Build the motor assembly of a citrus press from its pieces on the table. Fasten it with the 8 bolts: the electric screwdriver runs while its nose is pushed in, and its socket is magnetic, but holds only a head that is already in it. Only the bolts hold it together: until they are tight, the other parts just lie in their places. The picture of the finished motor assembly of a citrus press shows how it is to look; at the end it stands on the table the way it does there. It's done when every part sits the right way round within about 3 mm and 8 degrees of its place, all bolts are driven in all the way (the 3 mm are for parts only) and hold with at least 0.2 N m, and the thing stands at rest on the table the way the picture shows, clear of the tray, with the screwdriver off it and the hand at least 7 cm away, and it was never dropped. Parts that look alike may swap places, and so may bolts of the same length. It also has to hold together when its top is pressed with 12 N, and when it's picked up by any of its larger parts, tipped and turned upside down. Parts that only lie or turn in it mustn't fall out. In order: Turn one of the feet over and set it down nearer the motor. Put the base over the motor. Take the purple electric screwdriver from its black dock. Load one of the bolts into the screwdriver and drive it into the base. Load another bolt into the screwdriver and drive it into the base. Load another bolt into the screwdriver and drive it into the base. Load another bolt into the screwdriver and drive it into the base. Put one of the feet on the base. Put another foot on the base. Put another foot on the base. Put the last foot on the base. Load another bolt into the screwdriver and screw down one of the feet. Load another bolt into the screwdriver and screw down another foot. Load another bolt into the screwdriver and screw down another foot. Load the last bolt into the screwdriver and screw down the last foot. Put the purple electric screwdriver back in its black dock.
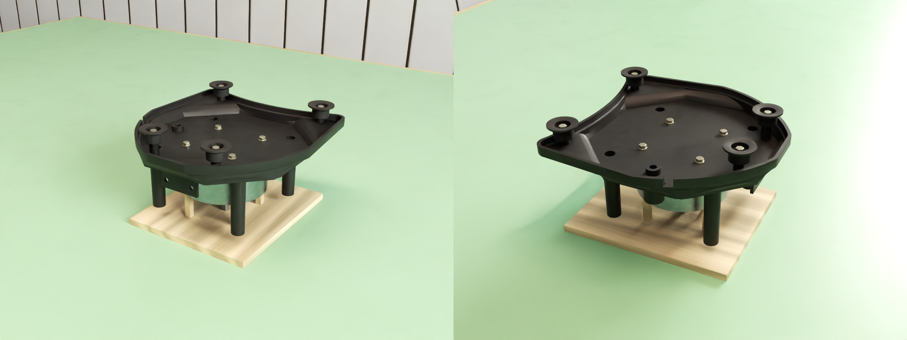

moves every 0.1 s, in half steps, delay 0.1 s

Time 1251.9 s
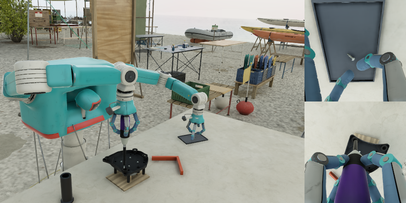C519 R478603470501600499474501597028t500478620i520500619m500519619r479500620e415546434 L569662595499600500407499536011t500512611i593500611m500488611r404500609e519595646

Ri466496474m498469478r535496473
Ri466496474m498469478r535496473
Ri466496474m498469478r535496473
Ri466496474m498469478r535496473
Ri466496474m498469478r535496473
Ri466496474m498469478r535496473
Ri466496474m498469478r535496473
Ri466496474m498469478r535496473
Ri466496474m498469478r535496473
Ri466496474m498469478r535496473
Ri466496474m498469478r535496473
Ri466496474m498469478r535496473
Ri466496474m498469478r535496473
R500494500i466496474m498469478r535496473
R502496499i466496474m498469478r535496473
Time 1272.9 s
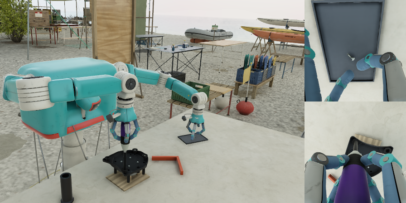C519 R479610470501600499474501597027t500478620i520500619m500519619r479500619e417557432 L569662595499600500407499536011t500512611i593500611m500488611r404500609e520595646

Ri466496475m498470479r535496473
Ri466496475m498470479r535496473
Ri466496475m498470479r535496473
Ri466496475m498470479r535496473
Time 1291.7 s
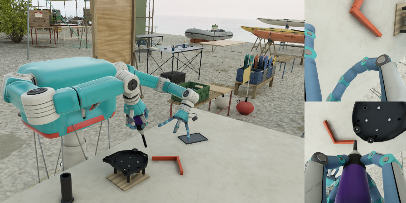C519 R493605495524587544428486568028t500478620i520500619m500519619r479500619e421570433 L529644553456577454520458412000t500506610i582500619m500495610r415500617e518604642

R523498545516478484500i466496474m498469478r535496473 L440486441514442558500
R524496545513484488500i466496474m498469478r535496473 L440488443515444556500
R524492543510488491500i466496474m498469478r535496473 L442490447515446554500
R522490537506490494500i466496474m498469478r535496473 L453490456512454546500
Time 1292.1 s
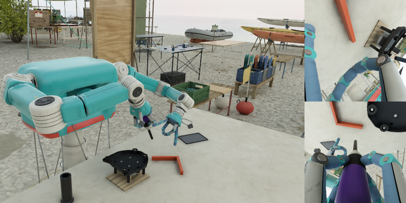C519 R498605504525580554419486557028t500478620i520500619m500519619r479500619e426576437 L518642542449564443562482424000t500506610i582500619m500495610r415500617e517610639

R517488528503494497500i466496474m498469478r535496473 L468492470508466533500
R511488522501498497500i466496474m498469478r535496473 L480494483503482518500
R507488517i466496474m498469478r535496473
R505490511i466496474m498469478r535496473 L497496499500498500500
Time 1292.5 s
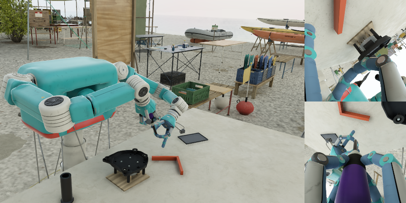C519 R502604510525578557416487553028t500478620i520500619m500519619r479500619e429576441 L512641536449557436578501438000t500506610i582500619m500495610r414500617e516612639

R502492506i466496474m498469478r535496473
Ri466496474m498469478r535496473 L499496503500500500500
Ri466496474m498469478r535496473
Ri466496474m498469478r535496473
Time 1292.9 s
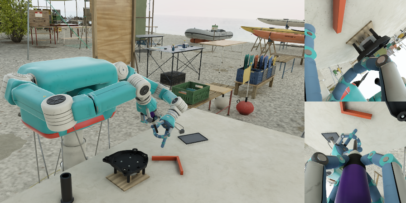C519 R502604511525578557417487554028t500478620i520500619m500519619r479500619e430575441 L512641536449557435579501438000t500506610i582500619m500495610r414500617e516612639

Ri466496474m498469478r535496473
Ri466496474m498469478r535496473
Ri466496474m498469478r535496473
Ri466496474m498469478r535496473
Ri466496474m498469478r535496473
Ri466496474m498469478r535496473
Ri466496474m498469478r535496473
Rt500525485i466496474m498469478r535496473
Ri466496474m498469478r535496473
Ri466496474m498469478r535496474
Ri466496474m498469478r535496473
Ri466496474m498469478r535496473
Ri466496474m498469478r535496473
Ri466496474m498469478r535496473
Ri466496474m498469478r535496473
Ri466496474m498469478r535496473
Ri466496474m498469478r535496473
Ri466496474m498469478r535496473
Ri466496474m498469478r535496474
Ri466496474m498469478r535496474
Ri466496474m498469478r535496474
Ri466496474m498469478r535496473
Ri466496474m498469478r535496473
Ri466496474m498469478r535496473
Ri466496474m498469478r535496473
Ri466496474m498469478r535496473
Ri466496474m498469478r535496473
Ri466496474m498469478r535496473
Ri466496474m498469478r535496474
Ri466496474m498469478r535496474
Ri466496474m498469478r535496473
Ri466496474m498469478r535496473
Ri466496474m498469478r535496474
Ri466496474m498469478r535496474
Ri466496474m498469478r535496474
Ri466496474m498469478r535496473
Ri466496474m498469478r535496473
Ri466496474m498469478r535496474
Ri466496474m498469478r535496474
Ri466496474m498469478r535496474
Ri466496474m498469478r535496474
Ri466496474m498469478r535496474
Ri466496474m498469478r535496474
Ri466496474m498469478r535496474
Ri466496474m498469478r535496474
Ri466496474m498469478r535496474
Ri466496474m498469478r535496474
Ri466496474m498469478r535496474
Ri466496474m498469478r535496474
Ri466496474m498469478r535496474
Ri466496474m498469478r535496474
Ri466496474m498469478r535496474
Ri466496474m498469478r535496474
Ri466496474m498469478r535496474
Ri466496474m498469478r535496474
Ri466496474m498469478r535496474
Ri466496474m498469478r535496474
Ri466496474m498469478r535496474
Ri466496474m498469478r535496474
Ri466496474m498469478r535496474
Ri466496474m498469478r535496474
Ri466496474m498469478r535496474
Ri466496474m498469478r535496474
Ri466496474m498469478r535496474
Ri466496474m498469478r535496474
Ri466496474m498469478r535496474
Ri466496474m498469478r535496474
Ri466496474m498469478r535496474
Ri466496474m498469478r535496474
Ri466496474m498469478r535496474
Ri466496474m498469478r535496474
Ri466496474m498469478r535496474
R498496501i466496474m498469478r535496474
R499500503i466496474m498469478r535496474
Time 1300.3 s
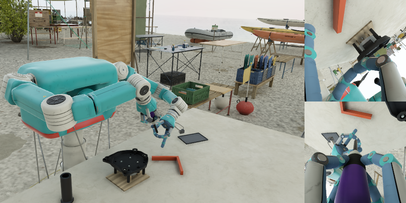C519 R502604511525578557417487554028t500478620i520500619m500519619r479500620e430575441 L512641536449557435579501438000t500506610i582500619m500495610r414500617e516612639

R500506506503502501500i466496474m498469478r535496474
R499514511i466496474m498469478r535496474
R497518511501502502500i466496474m498469478r535496474
R498518513500502500500i466496474m498469478r535496474
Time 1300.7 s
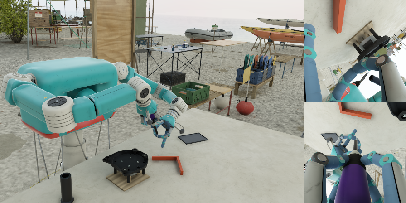C519 R503607512524578558417486554028t500478620i520500619m500519619r479500620e430577442 L512641536449557435579501438000t500506610i582500619m500495610r414500617e516612639

R500514513i466496474m498469478r535496474
R500508508i466496474m498469478r535496474
R502502506i466496474m498469478r535496474
Ri466496474m498469478r535496474
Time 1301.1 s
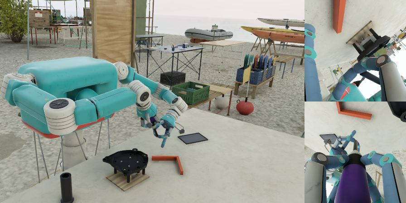C519 R503611514525578558418486555028t500478620i520500619m500519619r479500620e431579443 L512641536449557435579501438000t500506610i582500619m500495610r414500617e516612639

Ri466496474m498469478r535496474
Ri466496474m498469478r535496474
Ri466496474m498469478r535496474
R498496501i466496474m498469478r535496474
Ri466496474m498469478r535496474
Ri466496474m498469478r535496474
R498494501i466496474m498469478r535496474
Ri466496474m498469478r535496474
Ri466496474m498469478r535496474
Ri466496474m498469478r535496474
R498494501501502502500i466496474m498469478r535496474
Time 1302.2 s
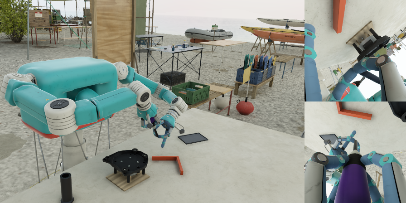C519 R503611514525578558418486555028t500478620i520500619m500519619r479500620e431579443 L512641536449557435579501438000t500506610i582500619m500495610r414500617e516612639

R499494503i466496474m498469478r535496474
R499496503500500500500i466496474m498469478r535496474
R499498503i466496474m498469478r535496474
R499498504i466496474m498469478r535496474
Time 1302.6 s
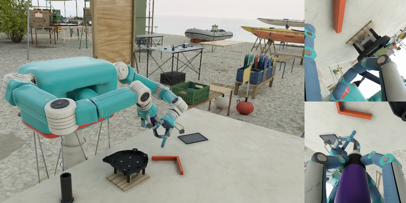C519 R503611514525578558418485555028t500478620i520500619m500519619r479500620e431579443 L512641536449557435579501438000t500506610i582500619m500495610r414500617e516612639

Ri466496474m498469478r535496474
R499498504i466496474m498469478r535496474
R497498503499500498500i466496474m498469478r535496474
R494496506499502496500i466496474m498469478r535496474
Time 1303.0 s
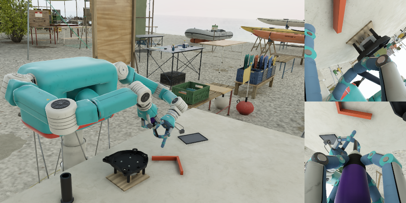C519 R503611515525578558418486555028t500478620i520500619m500519619r479500620e431580443 L512641536449557435579501438000t500506611i582500619m500494610r414500617e516612639

R490494507496502495500i466496474m498469478r535496474
R490494507496502495500i466496474m498469478r535496474
R493496504497502497500i466496474m498469478r535496474
Ri466496474m498469478r535496474
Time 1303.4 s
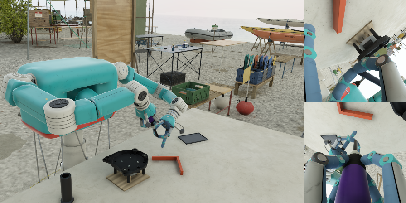C519 R502611516529578555419489557028t500478620i520500619m500519619r479500620e430579442 L512641536449557435579501438000t500506611i582500619m500494610r414500617e516612639

R499492496i466496474m498469478r535496474
R501486491503498503500i466496474m498469478r535496474
R503472482506496505500i466496474m498469478r535496474
R501460477503494503500i466496474m498469478r535496474 Lt500497498
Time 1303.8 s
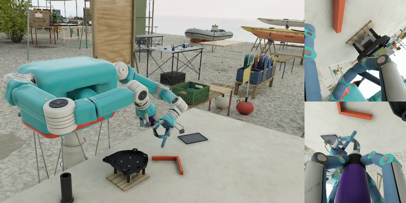C519 R502609514526578557418487556028t500478620i520500619m500519619r479500620e430578442 L512641536449557435579500438000t500506611i582500619m500494610r414500617e516612639

R500460479i466496474m498469478r535496474
R498470486500498500500i466496474m498469478r535496474
R500480494i466496474m498469478r535496474
Ri466496474m498469478r535496474
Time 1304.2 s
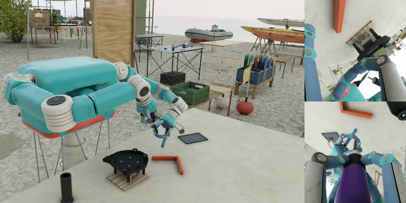C519 R503604511525578558417486554028t500478620i520500619m500519619r479500620e430576441 L512641536449557435579501438000t500505610i582500619m500496609r414500617e516612639

Ri466496474m498469478r535496474
Ri466496474m498469478r535496474
Ri466496474m498469478r535496474
Ri466496474m498469478r535496474
Ri466496474m498469478r535496474
Ri466496474m498469478r535496474
Ri466496474m498469478r535496474
Ri466496474m498469478r535496474
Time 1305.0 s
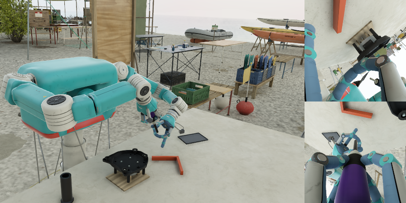C519 R503604511525578558417486554028t500478620i520500619m500519619r479500620e430576441 L512641536449557435579501438000t500505610i582500619m500496609r414500617e516612639

Ri466496474m498469478r535496474
Ri466496474m498469478r535496474
Ri466496474m498469478r535496474
Ri466496474m498469478r535496474
Ri466496474m498469478r535496474
Ri466496474m498469478r535496474
Ri466496474m498469478r535496474
Ri466496474m498469478r535496474
Ri466496474m498469478r535496474
Ri466496474m498469478r535496474
Ri466496474m498469478r535496474
Ri466496474m498469478r535496474
Ri466496474m498469478r535496474
Ri466496474m498469478r535496474
Ri466496474m498469478r535496474
Ri466496474m498469478r535496474
Ri466496474m498469478r535496474
Ri466496474m498469478r535496474
Ri466496474m498469478r535496474
Ri466496474m498469478r535496474
Ri466496474m498469478r535496474
Ri466496474m498469478r535496474
Ri466496474m498469478r535496474
Ri466496474m498469478r535496474
Ri466496474m498469478r535496474
Ri466496474m498469478r535496474
Ri466496474m498469478r535496474
Ri466496474m498469478r535496474
Ri466496474m498469478r535496474
Ri466496474m498469478r535496474
Ri466496474m498469478r535496474
Ri466496474m498469478r535496474
Ri466496474m498469478r535496474
Ri466496474m498469478r535496474
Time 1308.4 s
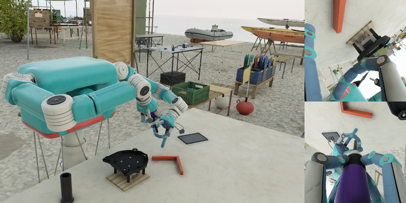C519 R503604511525578558417486554028t500478620i520500619m500519619r479500620e430576441 L512641536449557435579501438000t500505610i582500619m500496609r414500617e516612639

Ri466496474m498469478r535496474
Ri466496474m498469478r535496474
Ri466496474m498469478r535496474
Ri466496474m498469478r535496474
Ri466496474m498469478r535496474
Ri466496474m498469478r535496474
Ri466496474m498469478r535496474
Ri466496474m498469478r535496474
Ri466496474m498469478r535496474
Ri466496474m498469478r535496474
Ri466496474m498469478r535496474
Ri466496474m498469478r535496474
Ri466496474m498469478r535496474
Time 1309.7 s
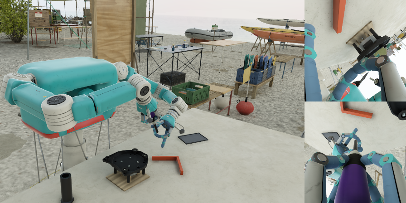C519 R503604511525578558417486554028t500478620i520500619m500519619r479500620e430576441 L512641536449557435579501438000t500505610i582500619m500496609r414500617e516612639

Ri466496474m498469478r535496474
Ri466496474m498469478r535496474
Ri466496474m498469478r535496474
Ri466496474m498469478r535496474
Ri466496474m498469478r535496474
Ri466496474m498469478r535496474
Ri466496474m498469478r535496474
Ri466496474m498469478r535496474
Ri466496474m498469478r535496474
Ri466496474m498469478r535496474
Ri466496474m498469478r535496474
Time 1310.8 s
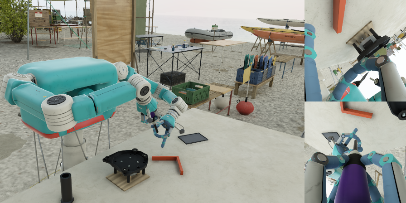C519 R503604511525578558417486554028t500478620i520500619m500519619r479500620e430576441 L512641536449557435579501438000t500505610i582500619m500496609r414500617e516612639

Ri466496474m498469478r535496474
Ri466496474m498469478r535496474
Ri466496474m498469478r535496474
Ri466496474m498469478r535496474
Ri466496474m498469478r535496474
Ri466496474m498469478r535496474
Ri466496474m498469478r535496474
Ri466496474m498469478r535496474
Ri466496474m498469478r535496474
Ri466496474m498469478r535496474
Ri466496474m498469478r535496474
Rt500525484i466496474m498469478r535496473
Ri466496474m498469478r535496473
Ri466496474m498469478r535496474
Ri466496474m498469478r535496474
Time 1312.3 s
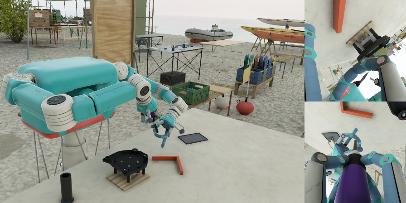C519 R503604511525578558417486554028t500478620i520500619m500519619r479500620e430576441 L512641536449557435579501438000t500505610i582500619m500496609r414500617e516612639

Ri466496474m498469478r535496474
Ri466496474m498469478r535496474
Ri466496474m498469478r535496474
Ri466496474m498469478r535496474
Ri466496474m498469478r535496474
Ri466496474m498469478r535496474
Ri466496474m498469478r535496474
Ri466496474m498469478r535496474
Ri466496474m498469478r535496474
Ri466496474m498469478r535496474
Ri466496474m498469478r535496474
Ri466496474m498469478r535496474
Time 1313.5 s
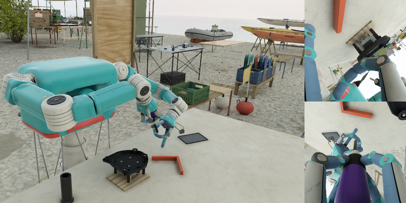C519 R503604511525578558417486554028t500478620i520500619m500519619r479500620e430576441 L512641536449557435579501438000t500505610i582500619m500496609r414500617e516612639

Ri466496474m498469478r535496474
Ri466496474m498469478r535496474
Ri466496474m498469478r535496474
Ri466496474m498469478r535496474
Ri466496474m498469478r535496474
Ri466496474m498469478r535496474
Ri466496474m498469478r535496474
Ri466496474m498469478r535496474
Ri466496474m498469478r535496474
Ri466496474m498469478r535496474
Ri466496474m498469478r535496474
Ri466496474m498469478r535496474
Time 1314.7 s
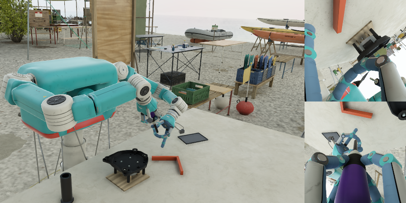C519 R503604511525578558417486554028t500478620i520500619m500519619r479500620e430576441 L512641536449557435579501438000t500505610i582500619m500496609r414500617e516612639

Ri466496474m498469478r535496474
Ri466496474m498469478r535496474
Ri466496474m498469478r535496474
R496494499i466496474m498469478r535496474 Lr498500498
R484494495495506504500i466496474m498469478r535496474 L504486507t500500499i503500498m500501499r496500497
R467492487488514510500i466496474m498469478r535496474 L512472517t500503501i510500493m500497501r493500495
R444486476480526517500i466496474m498469478r535496474 L523452533t500511502i513500490m500488502r489500491
R423482468472536524500i466496474m498469478r535496474 L531438545t500505501i511500492m500494502
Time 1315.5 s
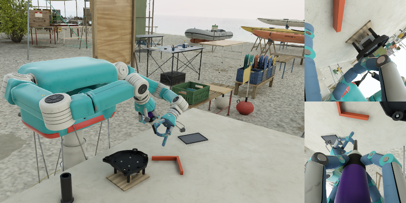C519 R498603509525582552422485561028t500478620i520500619m500519619r479500620e426570438 L514637538449557435579501438000t500507610i587500616m500494610r411500615e516608642

R410478461467542529500i466496474m498469478r535496474 L536430549t500510500m500488501
R405478458466544532500i466496474m498469478r535496474 L536430547t500514500i503500497m500485500r497500497
R405482458466544532500i466496474m498469478r535496474 L528444535i501500499r497500497e501474516
R408484460467542529500i466496474m498469478r535496474 L517462522t500508500m500491500r497500497
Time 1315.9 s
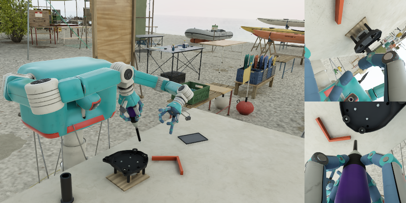C519 R479600499518596523448489584028t500478620i520500619m500519619r479500620e420555434 L522623548449557435579500439028t500522611i595500609m500480611r406500611e517600647

R417490463471538528500i466496474m498469478r535496474 L508480512
R430494470476532522500i466496474m498469478r535496474
R449506476484520516500i466496474m498469478r535496474
R466514484i466496474m498469478r535496474
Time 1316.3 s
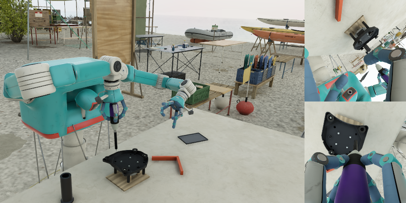C519 R462600491504600501472500596028t500478620i520500619m500519619r479500620e415548434 L524620550449557435579500438039t500527611i596500608m500474611r406500611e517599648

R479514492499502503500i466496474m498469478r535496474
R487508498i466496474m498469477r535496473
R494502500i466496474m498469477r535496473 L498496501
Ri466496474m498469478r535496474
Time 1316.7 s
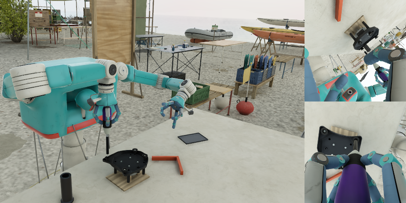C519 R458603489502600499474501597028t500478620i520500619m500519619r479500620e414549432 L524620550449557435579501438040t500527611i596500608m500473611r406500611e517599648

Ri466496474m498469478r535496474
Ri466496474m498469478r535496474
Ri466496474m498469477r535496473
Ri466496474m498469477r535496473
Ri466496474m498469478r535496474
Ri466496474m498469478r535496474
Ri466496474m498469477r535496473
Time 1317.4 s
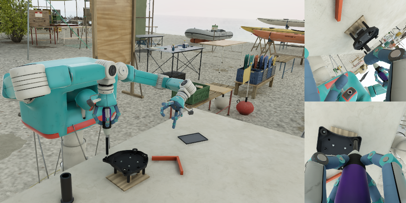C519 R458604489502600499474501597028t500478620i520500619m500519619r479500620e414549432 L524620550449557435579500438040t500527611i596500608m500473611r406500611e517599648

Ri466496474m498469477r535496473
Ri466496474m498469477r535496473
Ri466496474m498469478r535496474
Ri466496474m498469478r535496474
Ri466496474m498469477r535496473
Ri466496474m498469477r535496473
Ri466496474m498469477r535496473
Ri466496474m498469477r535496473
Ri466496474m498469477r535496473
Ri466496474m498469477r535496473
Ri466496474m498469477r535496473
Ri466496474m498469477r535496473
Ri466496474m498469477r535496473
Ri466496474m498469477r535496473
Ri466496474m498469477r535496473
Ri466496474m498469477r535496473
Ri466496474m498469477r535496473
Ri466496474m498469477r535496473
Ri466496474m498469477r535496473
Ri466496474m498469477r535496473
Ri466496474m498469477r535496473
Ri466496474m498469477r535496473
Ri466496474m498469477r535496473
Ri466496474m498469477r535496473
Ri466496474m498469477r535496473
Ri466496474m498469477r535496473
